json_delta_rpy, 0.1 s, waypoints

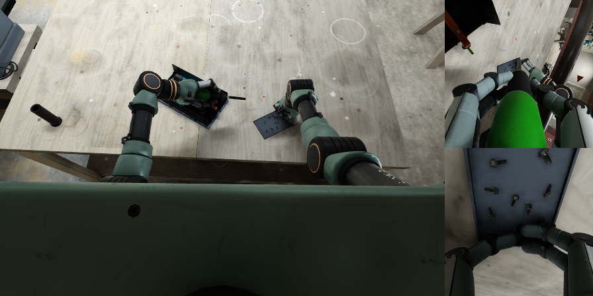R 575 -260 7, 13 -6 -99, 80 60 7, 5, tips 0 -12 129, 12 11 131, -12 11 131. L 558 34 185, 28 -79 -55, 32 -47 83, 20, tips 0 20 145, 12 -16 147, -12 -17 146. Base. Camera 111 0 830, 36 0 -93, 1 -100 0

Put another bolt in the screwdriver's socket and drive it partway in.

{"right": {"position": {"x": 0.3, "y": -0.8, "z": 0.2}, "thumb": {"thumb_x": 0.0, "thumb_y": -0.4, "thumb_z": -0.2}, "index": {"index_x": 0.0, "index_y": 0.3, "index_z": 0.2}, "middle": {"middle_x": 0.0, "middle_y": 0.3, "middle_z": 0.2}}, "left": {"position": {"x": 0.1, "y": 0.0, "z": 0.0}, "rotation": {"roll": 0.3, "pitch": 0.0, "yaw": 0.0}, "grip": 0.05, "thumb": {"thumb_x": 0.0, "thumb_y": -33.0, "thumb_z": -17.0}, "index": {"index_x": 0.0, "index_y": 25.9, "index_z": -12.1}, "middle": {"middle_x": 0.0, "middle_y": 27.1, "middle_z": -13.0}}, "base": {"forward": 0.1, "left": 0.1, "turn_left": 0.0}}
